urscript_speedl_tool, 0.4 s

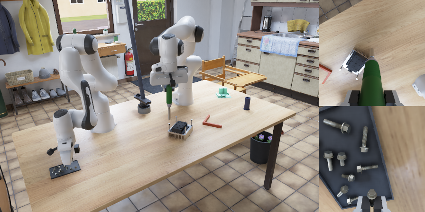R -502 808 1116, 1 100 -1, -19 1 98, 4. L 36 478 1267, -1 100 0, -99 -1 -16, 30. Camera 845, -1 41 91, 100 3 0

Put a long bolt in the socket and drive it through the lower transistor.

speedl(in_tool([-0.093, -0.037, -0.143, -0.24, -0.46, 1.04]), a=5) # right
rq_move(241) # right
speedl(in_tool([-0.001, 0.002, 0.030, 0.00, 0.00, 0.00]), a=5) # left
rq_move(254) # left
